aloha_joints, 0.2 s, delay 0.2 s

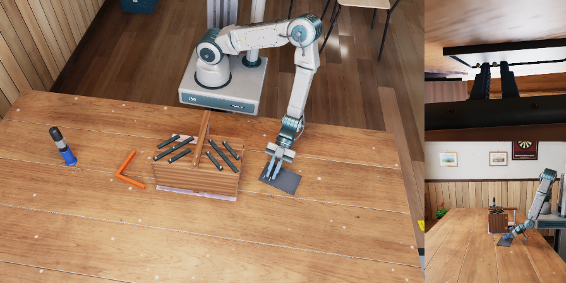R joints -80 57 -21 119 -93 37 -6, 432 318 778, 80 -19 -57, 24 97 0, 13. Torso joints 508. Base. Camera 1179 246 1937, -59 -13 -80, -22 98 0
[-1.395, 0.997, -0.361, 2.073, -1.619, 0.652, -0.101, 0.12, 0.508, 0.000, 0.000, 0.000]

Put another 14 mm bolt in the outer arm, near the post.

[-1.396, 1.001, -0.361, 2.075, -1.624, 0.652, -0.092, 0.00, 0.508, 0.000, 0.000, 0.000]
